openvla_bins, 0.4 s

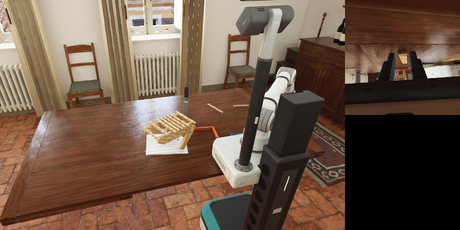R 713 3 1687, -67 74 -4, 53 43 -74, 26. Base. Camera 874, 0 -86 -50

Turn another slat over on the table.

128 128 128 128 128 128 28 128 128 128
